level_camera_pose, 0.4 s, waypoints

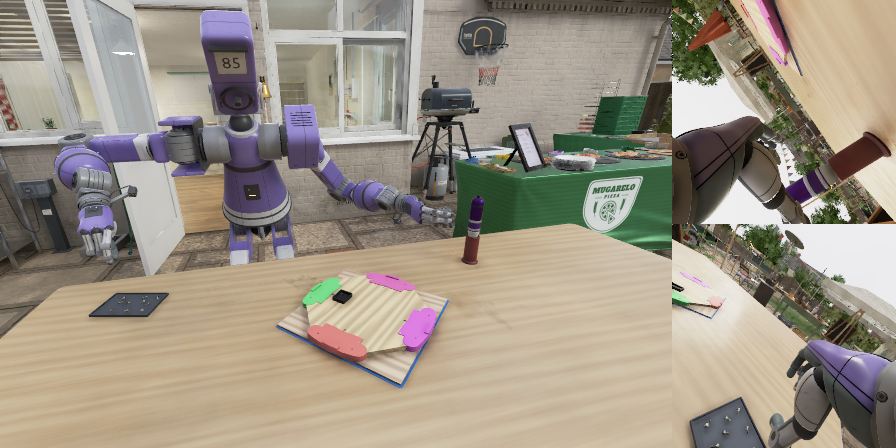R -538 325 644, 13 97 -21, 49 -25 -84, 37, tips 15 11 114, 15 83 114, 6 44 74, -10 40 66. L 329 321 868, 96 1 -29, 29 0 96, 96, tips 15 12 123, 21 -106 124, 4 -107 125, -12 -106 122. Base. Camera 464, -1 36 93, 100 3 0
R366581411513597479549475416037t500500500i500500500m500500500r500500500 L582580467596501471529500596096t500500500i500500500m500500500r500500500 B500500500

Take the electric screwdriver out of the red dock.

Rm500500499 L599580463596500471529499596096t500500499r499500500
